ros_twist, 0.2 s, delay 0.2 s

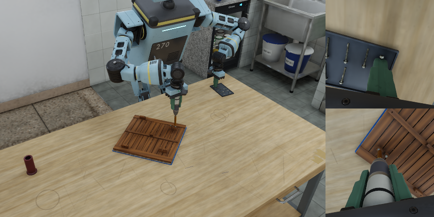R 503 -229 176, 1 0 -100, 2 -100 0, 31. L 254 292 15, 0 0 -100, -100 6 0, 0. Base. Camera 1628 -1096 1143, -67 47 -57, 56 83 3

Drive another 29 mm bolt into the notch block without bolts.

right_twist: {linear: {x: -0.014, y: -0.013, z: 0.001}, angular: {x: 0.00, y: 0.00, z: 0.00}}
right_gripper: {position: 0.001}
left_twist: {linear: {x: 0.000, y: 0.000, z: 0.000}, angular: {x: 0.00, y: 0.00, z: 0.00}}
left_gripper: {position: 0.000}
cmd_vel: {linear: {x: 0.000, y: 0.000}, angular: {z: 0.00}}
